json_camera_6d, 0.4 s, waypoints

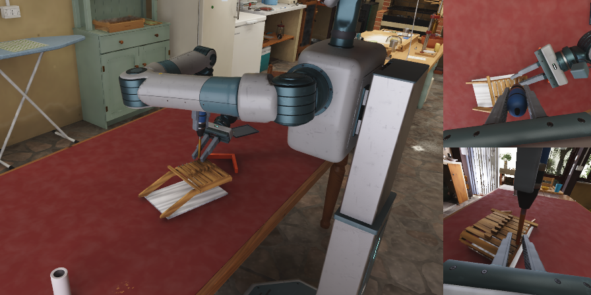R -89 36 1513, -47 71 -53, -87 -27 41, 27. L -79 -83 1458, -7 88 46, 77 -25 59, 36. Camera 1594, 6 -89 -46
{"right": {"position": [-0.089, 0.036, 1.513], "rotation": [-0.147, -0.655, -0.741, -0.869, -0.272, 0.413], "gripper": 0.027}, "left": {"position": [-0.079, -0.083, 1.458], "rotation": [-0.636, -0.399, 0.661, 0.769, -0.247, 0.590], "gripper": 0.036}}

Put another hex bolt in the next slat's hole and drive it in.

{"right": {"position": [-0.088, 0.036, 1.513], "rotation": [-0.147, -0.655, -0.741, -0.869, -0.272, 0.413], "gripper": 0.027}, "left": {"position": [-0.080, -0.082, 1.457], "rotation": [-0.636, -0.398, 0.661, 0.768, -0.247, 0.591], "gripper": 0.000}}
